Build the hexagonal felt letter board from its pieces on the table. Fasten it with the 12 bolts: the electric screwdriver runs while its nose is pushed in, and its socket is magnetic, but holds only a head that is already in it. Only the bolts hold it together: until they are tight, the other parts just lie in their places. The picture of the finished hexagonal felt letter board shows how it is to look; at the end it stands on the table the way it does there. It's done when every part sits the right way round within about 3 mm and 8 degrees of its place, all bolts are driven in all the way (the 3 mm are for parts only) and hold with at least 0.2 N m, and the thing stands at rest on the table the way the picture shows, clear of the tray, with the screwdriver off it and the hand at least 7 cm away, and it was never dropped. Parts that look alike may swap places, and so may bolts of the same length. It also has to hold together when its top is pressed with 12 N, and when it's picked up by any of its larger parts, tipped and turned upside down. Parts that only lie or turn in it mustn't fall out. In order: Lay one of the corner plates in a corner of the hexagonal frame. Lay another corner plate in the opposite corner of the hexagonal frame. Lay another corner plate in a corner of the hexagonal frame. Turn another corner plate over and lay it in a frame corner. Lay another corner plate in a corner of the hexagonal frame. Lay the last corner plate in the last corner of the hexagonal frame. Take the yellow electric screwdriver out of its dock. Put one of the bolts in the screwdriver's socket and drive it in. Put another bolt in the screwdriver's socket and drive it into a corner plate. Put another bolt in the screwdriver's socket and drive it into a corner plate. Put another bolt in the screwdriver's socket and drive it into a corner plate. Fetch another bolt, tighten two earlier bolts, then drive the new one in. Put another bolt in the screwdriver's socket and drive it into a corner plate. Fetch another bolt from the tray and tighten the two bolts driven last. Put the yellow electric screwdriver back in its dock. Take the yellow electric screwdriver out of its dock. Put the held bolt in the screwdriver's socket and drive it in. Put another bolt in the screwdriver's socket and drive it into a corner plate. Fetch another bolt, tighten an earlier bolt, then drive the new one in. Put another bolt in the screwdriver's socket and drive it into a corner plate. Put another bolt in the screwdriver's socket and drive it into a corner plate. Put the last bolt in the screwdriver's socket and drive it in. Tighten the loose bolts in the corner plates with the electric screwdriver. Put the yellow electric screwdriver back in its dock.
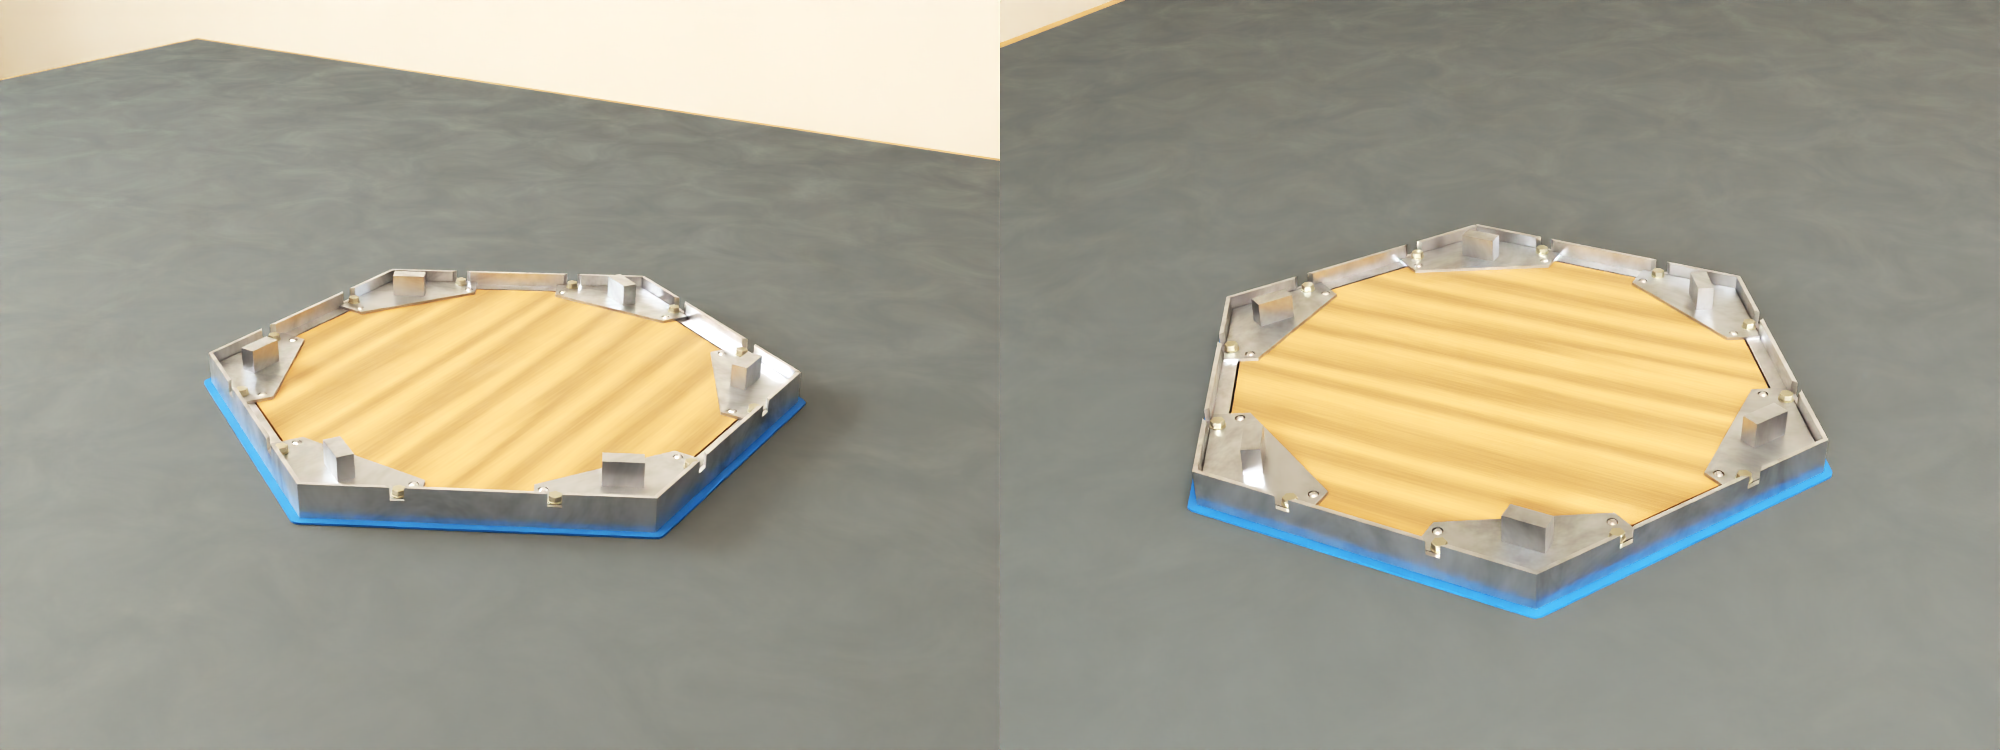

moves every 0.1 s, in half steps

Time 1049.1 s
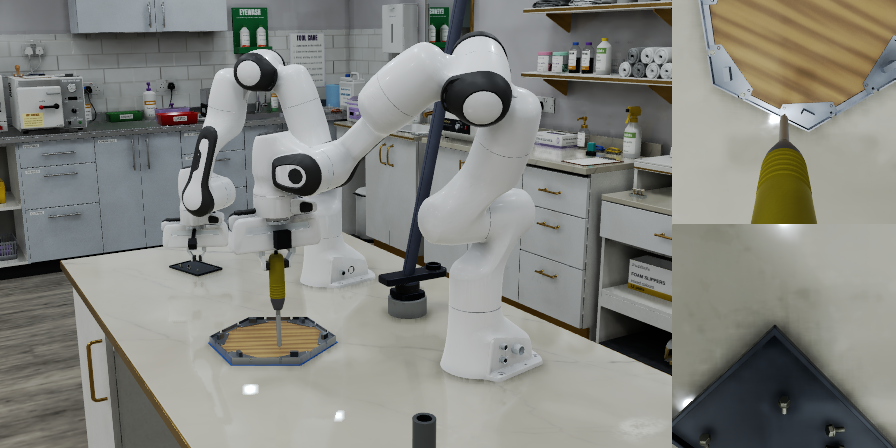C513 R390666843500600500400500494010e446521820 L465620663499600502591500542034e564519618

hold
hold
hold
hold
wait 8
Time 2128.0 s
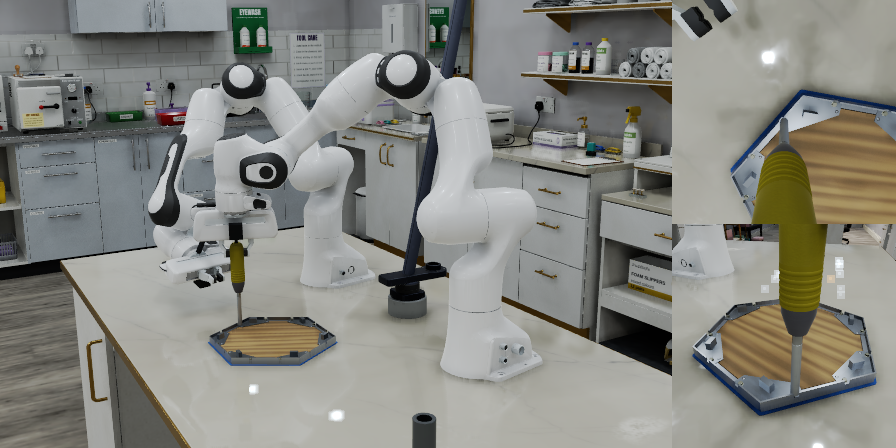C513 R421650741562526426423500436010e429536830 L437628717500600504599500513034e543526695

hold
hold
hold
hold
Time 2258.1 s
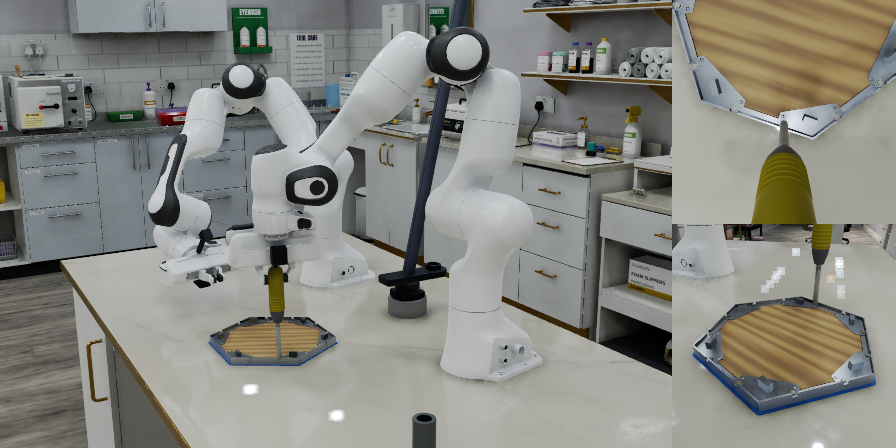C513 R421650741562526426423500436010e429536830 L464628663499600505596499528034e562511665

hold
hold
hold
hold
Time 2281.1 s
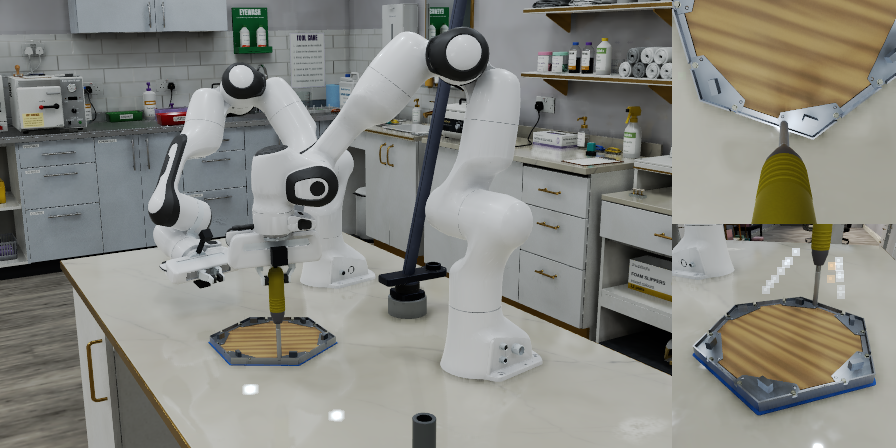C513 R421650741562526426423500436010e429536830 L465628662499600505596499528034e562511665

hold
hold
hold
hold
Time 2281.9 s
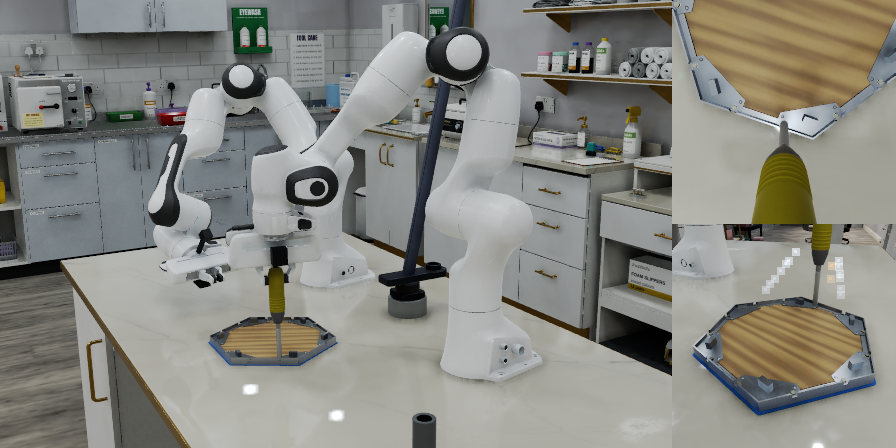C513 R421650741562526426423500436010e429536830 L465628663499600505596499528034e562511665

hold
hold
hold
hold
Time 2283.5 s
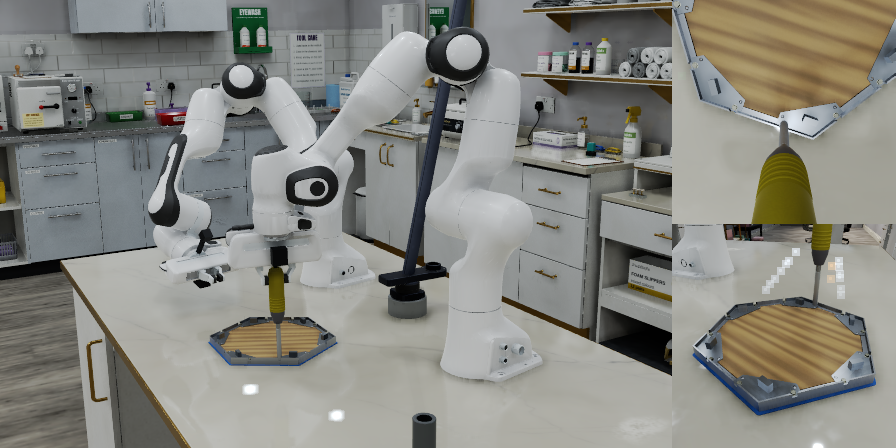C513 R421650741562526426423500436010e429536830 L465628663499600505596499528034e562511665

L500506500
L502512501
L502508501
L500498500
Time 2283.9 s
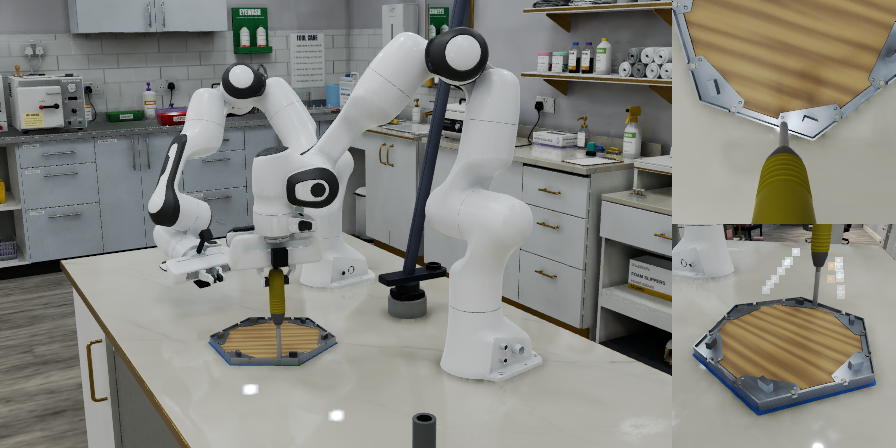C513 R421650741562526426423500436010e429536830 L465629663499600505596500528034e562511665

L500496500
L500498500
hold
hold
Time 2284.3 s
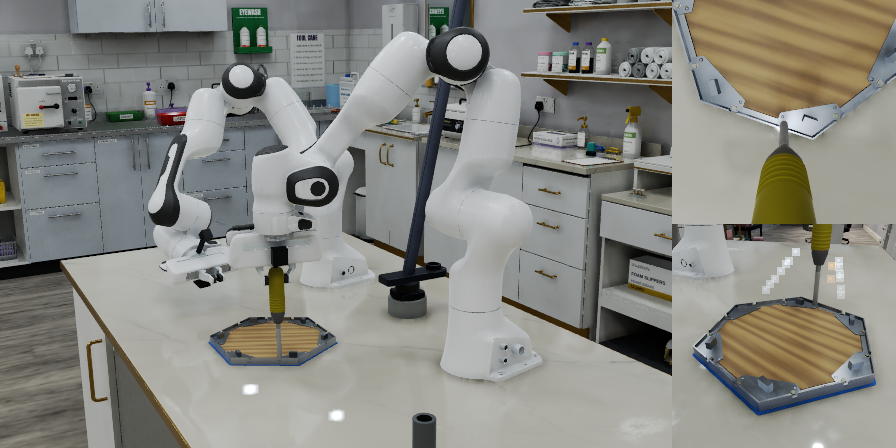C513 R421650741562526426423500436010e429536830 L465628663499600505596500528034e562511665

hold
hold
hold
hold
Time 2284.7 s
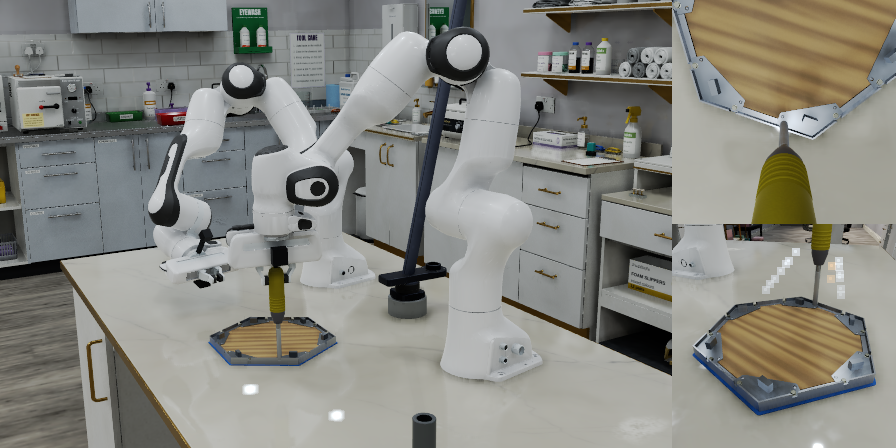C513 R421650741562526426423500436010e429536830 L465628663499600505596499528033e562511665

hold
L500502500
L500500500
hold
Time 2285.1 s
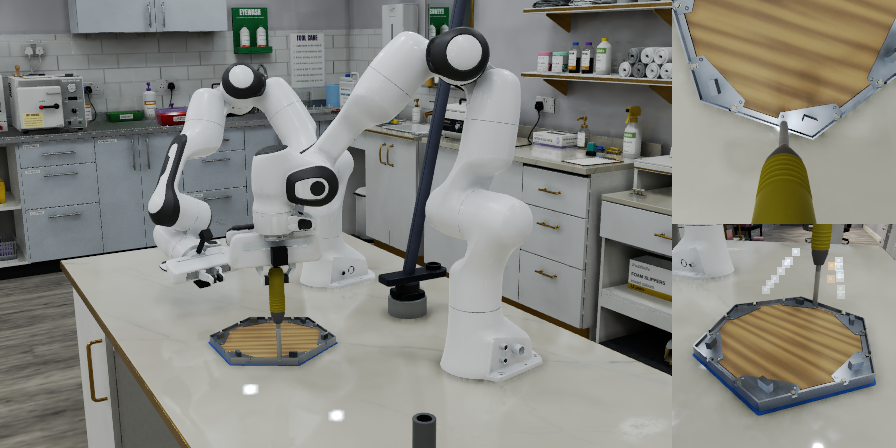C513 R421650741562526426423500436010e429536830 L465628663499600505596499528034e562511665

L500502500
L500500500
hold
hold
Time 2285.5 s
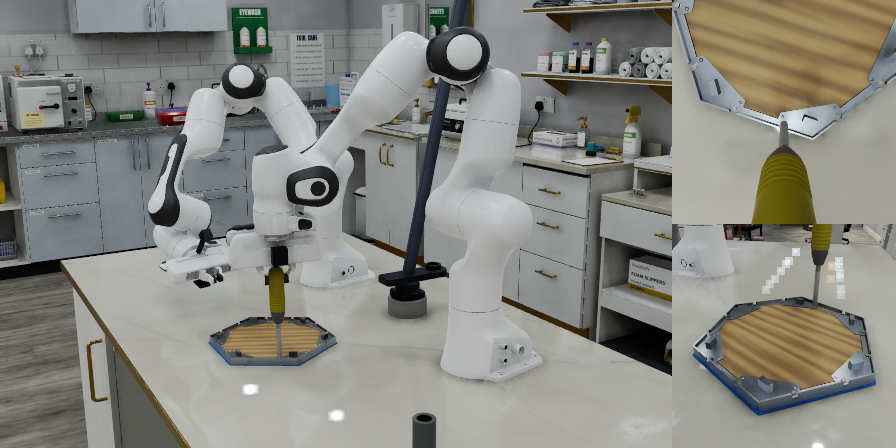C513 R421650741562526426423500436010e429536830 L465628663499600505596500528033e562511665

hold
hold
hold
hold
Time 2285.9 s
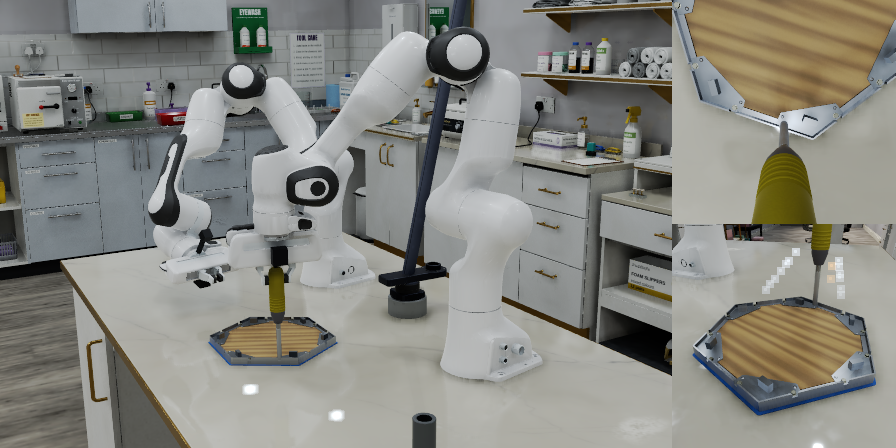C513 R421650741562526426423500436010e429536830 L465628663499600505596500528034e562511665

hold
hold
hold
hold
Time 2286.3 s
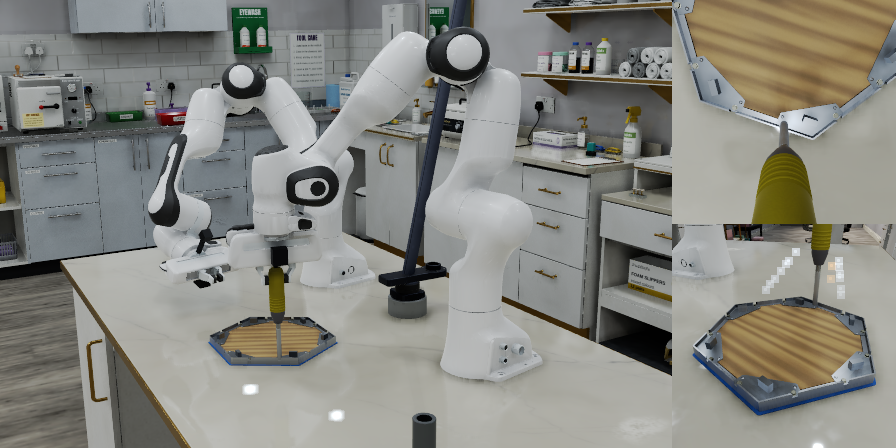C513 R421650741562526426423500436010e429536830 L465628663499600505596500528034e562511665

hold
L500502500
L500508500
L500512500
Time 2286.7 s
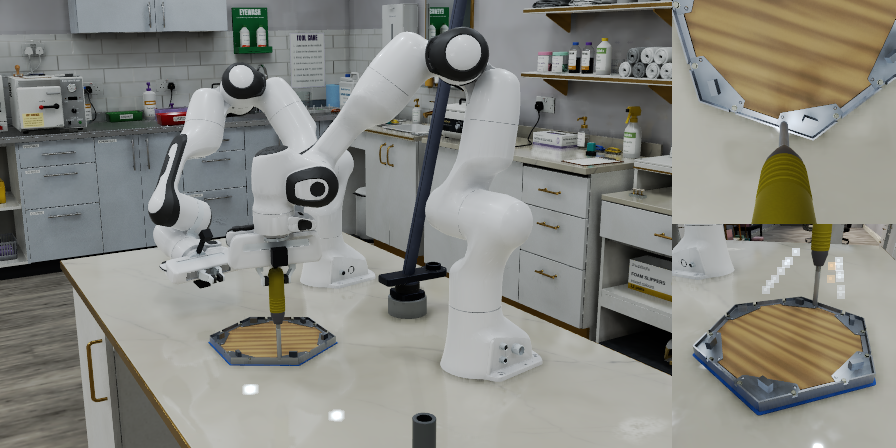C513 R421650741562526426423500436010e429536830 L465629663499600505596499528034e562511665

L500506500
L500498500
L500496500
hold
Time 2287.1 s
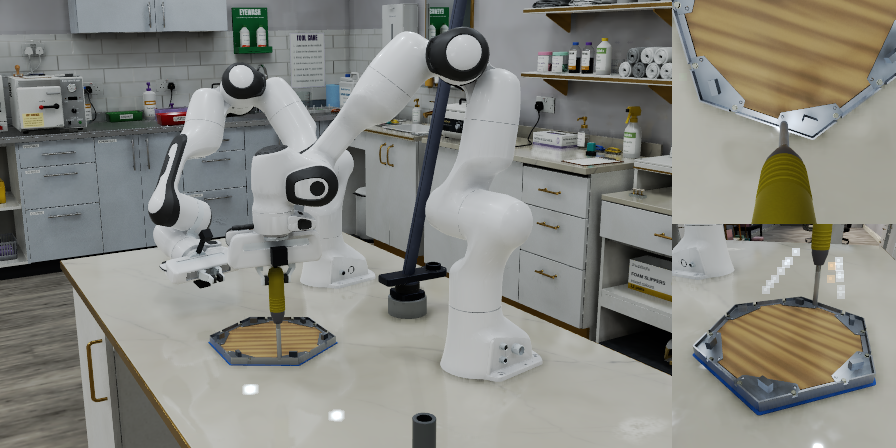C513 R421650741562526426423500436010e429536830 L465628663499600505596499528034e562511665

hold
hold
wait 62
L500500500
L500498500
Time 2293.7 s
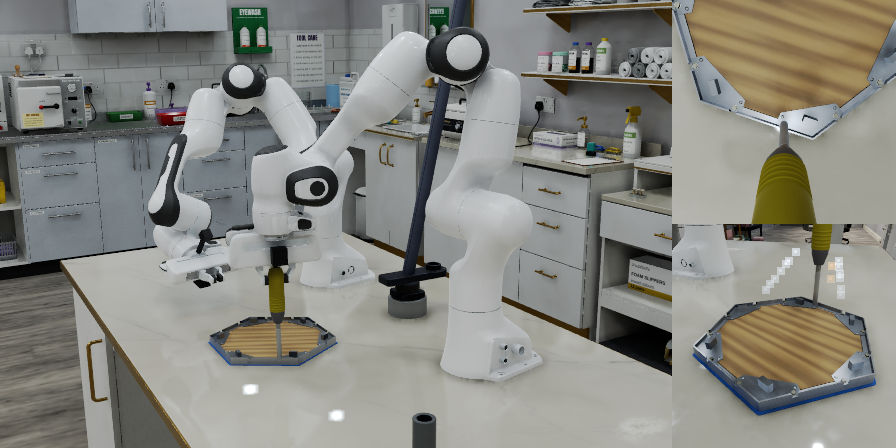C513 R421650741562526426423500436010e429536830 L465628663499600505596499528034e562511665

L500492500e507500513
L499482502
L499472502500500500500
L499468502
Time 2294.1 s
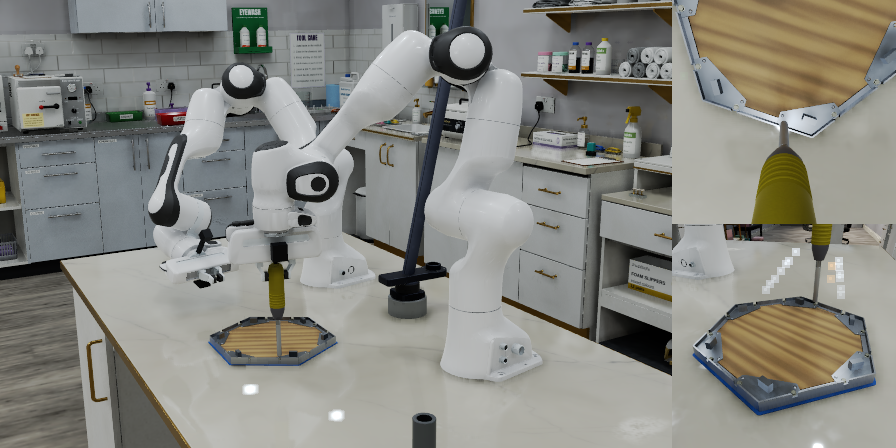C513 R421650741562526426423500436010e429536830 L465625663499600505596500528034e565511667

L499472502
L499478502
L500486500
hold
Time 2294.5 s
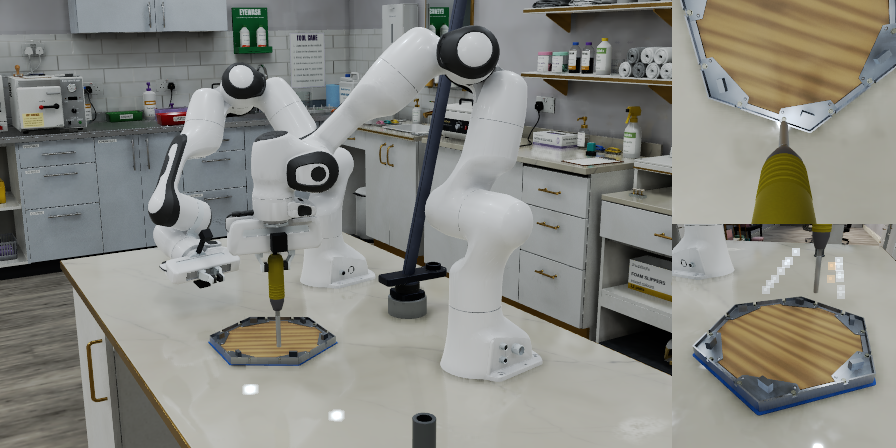C513 R421650741562526426423500436010e429536830 L465621663499600505596500528034e568511669

L500496500
hold
hold
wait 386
L504498502
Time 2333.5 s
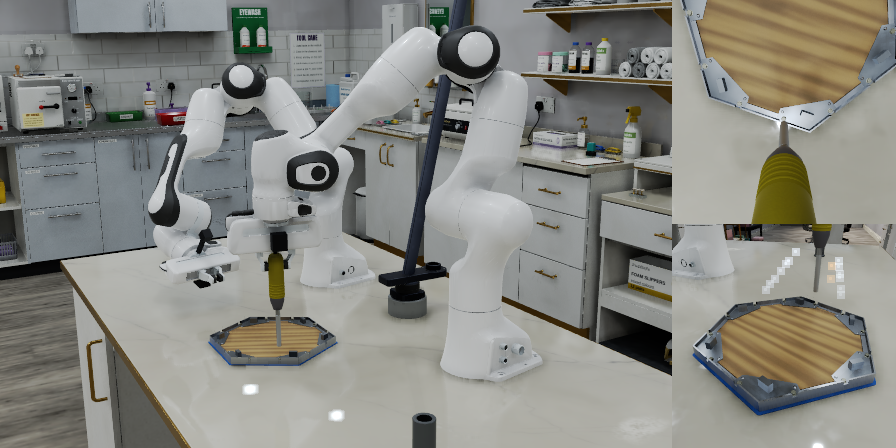C513 R421650741562526426423500436010e429536830 L465621663499600505596500529034e568511669

L511498505500498500500
L523498512500494500500
L539498520500492500500
L548498524500492500500
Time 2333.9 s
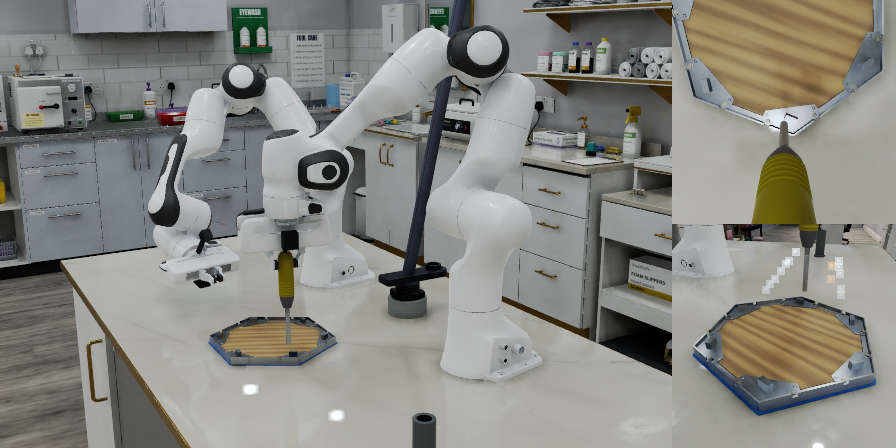C513 R421650741562526426423500436010e429536830 L471621666498600505594500533034e574512673

L550498525500490500500
L543498522500492500500
L529498517500496500500
L516498508501498498500
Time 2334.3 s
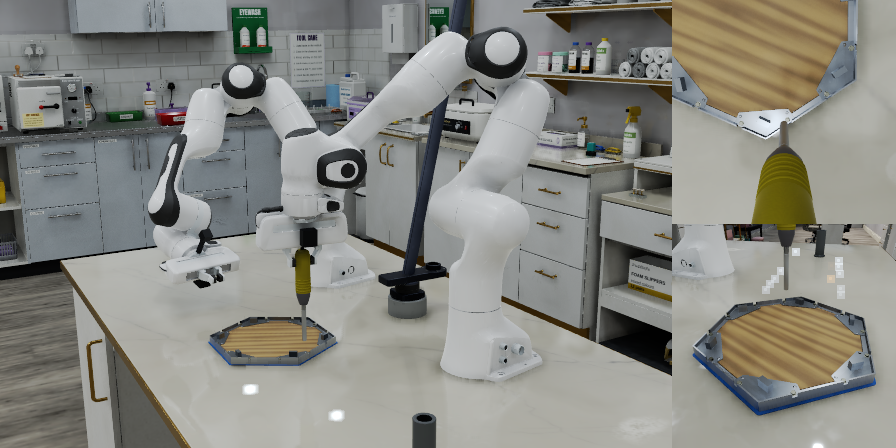C513 R421650741562526426423500436010e429536830 L479621671498600505593500538034e584514677

L505498503
hold
hold
L500498500
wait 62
L500500500
L502508496
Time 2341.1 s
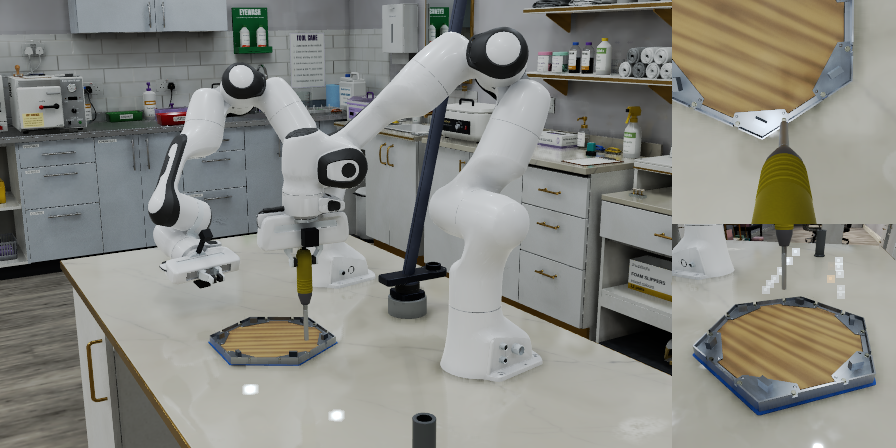C513 R421650741562526426423500436010e429536830 L479621671498600505593500538034e585514677

L503516495
L502520496
L501518498e486498502
L500514500
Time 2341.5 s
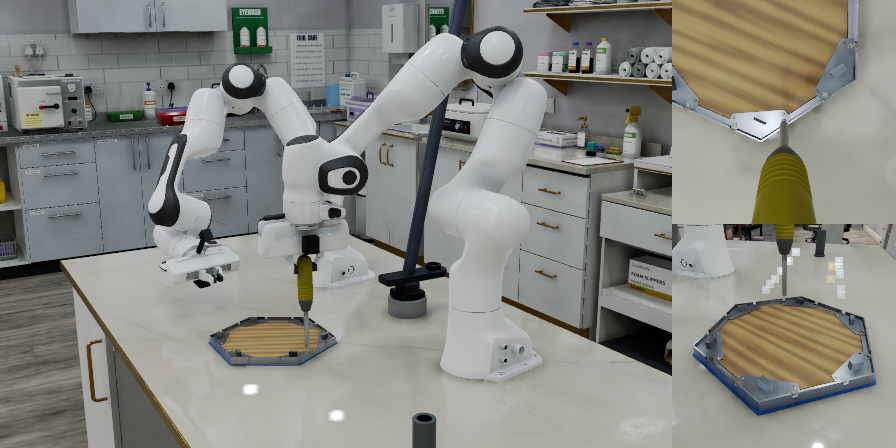C513 R421650741562526426423500436010e430536830 L480625670498600505593500538034e582513676

L500512500
L500508500
L500504500
L500502500
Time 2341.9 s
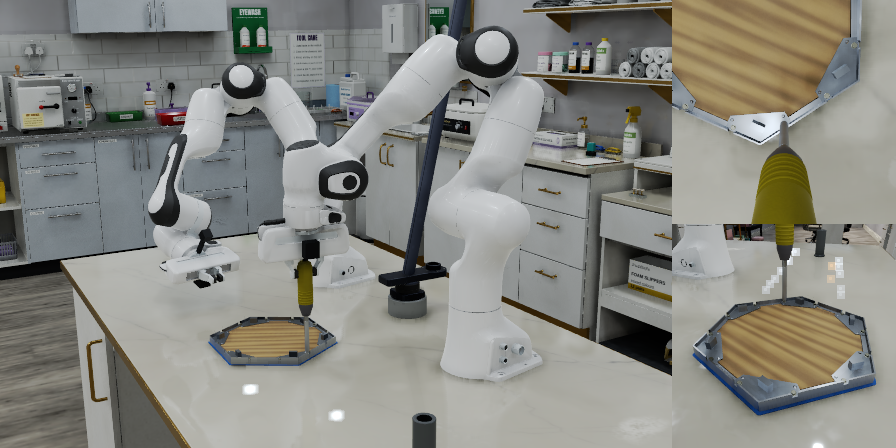C513 R421650741562526426423500436010e430536830 L480627670498600505593500538034e580513676

L500502500
L500502500
L500502500
hold
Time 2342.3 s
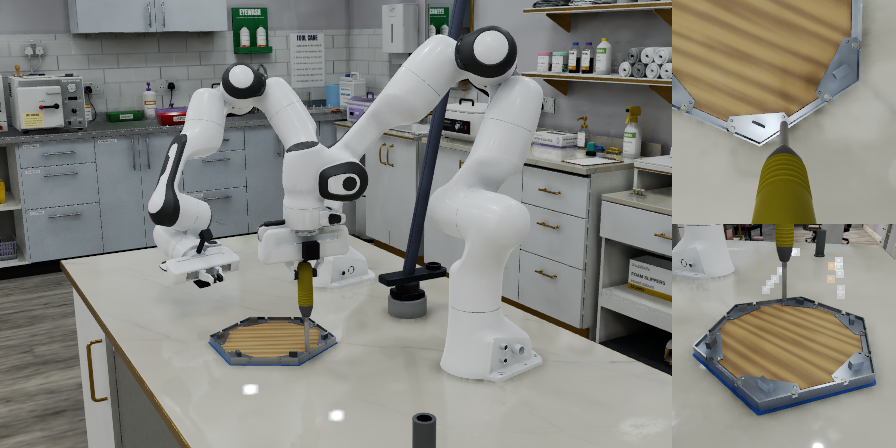C513 R421650741562526426423500436010e429536830 L480628670498600505593500538034e579513676

L500502500
L500502500
L500502500
hold
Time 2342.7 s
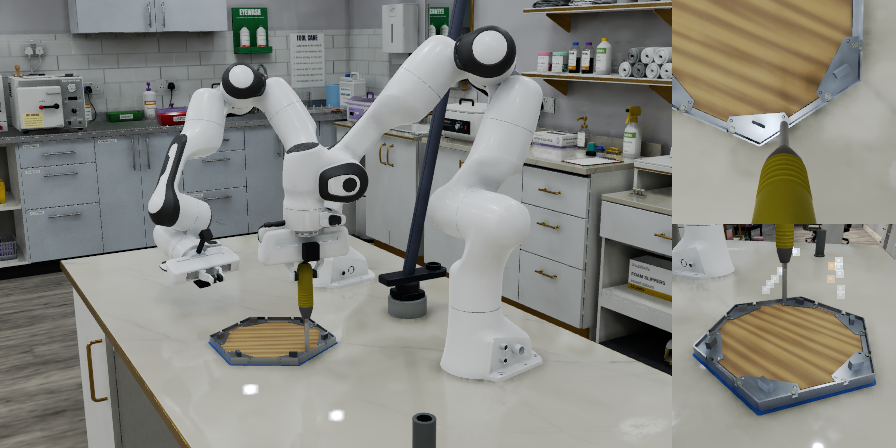C513 R421650741562526426423500436010e429536830 L480628670498600505593500538033e579513675

L500500500
hold
hold
hold
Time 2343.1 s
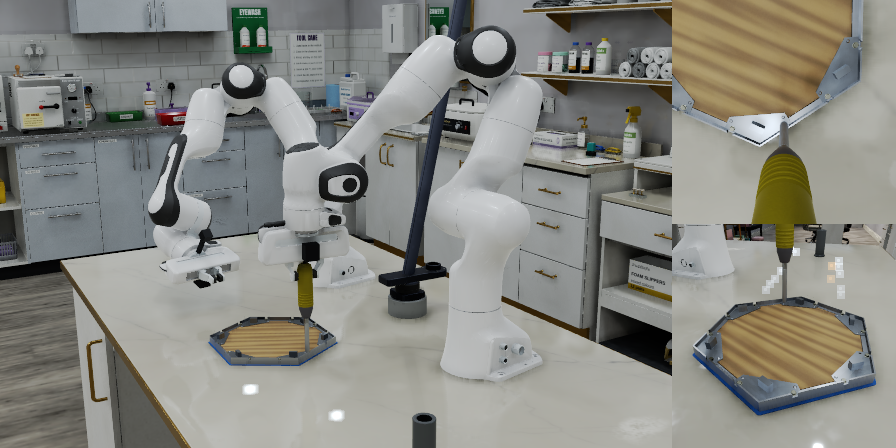C513 R421650741562526426423500436010e429536830 L480628670498600505593500538034e579513675

hold
hold
hold
hold
